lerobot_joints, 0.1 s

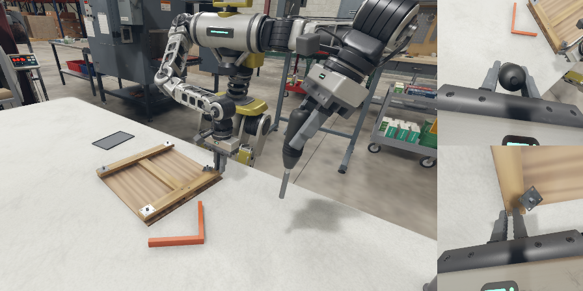R joints 52 -18 -86 63 51 -88 86, 325 172 44, 0 0 -100, -8 -100 0, 12. L joints 101 76 -95 82 111 -80 -50, 475 427 304, 24 -35 -91, -82 -57 1, 36. Torso joints 452. Base. Camera 857 522 481, -73 -49 -48, -58 82 4
{"right_j1.pos": 51.9, "right_j2.pos": -18.4, "right_j3.pos": -86.0, "right_j4.pos": 63.4, "right_j5.pos": 50.9, "right_j6.pos": -88.1, "right_j7.pos": 85.9, "right_grip.pos": 11, "left_j1.pos": 101.1, "left_j2.pos": 76.4, "left_j3.pos": -94.9, "left_j4.pos": 82.1, "left_j5.pos": 110.8, "left_j6.pos": -80.2, "left_j7.pos": -49.8, "left_grip.pos": 32, "t1.pos": 452.2, "forward.pos": 0.0, "left.pos": 0.0, "turn_left.pos": 0.0}

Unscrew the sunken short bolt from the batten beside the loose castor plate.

{"right_j1.pos": 48.1, "right_j2.pos": -19.0, "right_j3.pos": -81.6, "right_j4.pos": 63.5, "right_j5.pos": 44.8, "right_j6.pos": -90.8, "right_j7.pos": 112.3, "right_grip.pos": 11, "left_j1.pos": 101.2, "left_j2.pos": 76.5, "left_j3.pos": -94.8, "left_j4.pos": 82.2, "left_j5.pos": 110.8, "left_j6.pos": -80.3, "left_j7.pos": -49.7, "left_grip.pos": 23, "t1.pos": 452.4, "forward.pos": -0.2, "left.pos": 0.0, "turn_left.pos": 0.0}
